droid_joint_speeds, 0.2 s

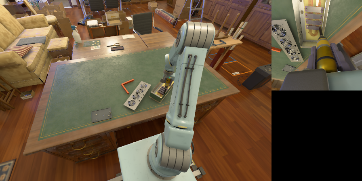R joints 29 37 2 105 -13 44 1, 508 -235 929, -1 0 -100, -63 -78 0, 33. Torso joints 540. Base. Camera 13 161 1524, 62 -20 -76, -30 -95 0

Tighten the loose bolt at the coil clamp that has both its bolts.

[0.01, 0.04, 0.00, -0.08, -0.01, 0.06, -0.03, 1.00, 0.000, 0.000, 0.000, 0.00]
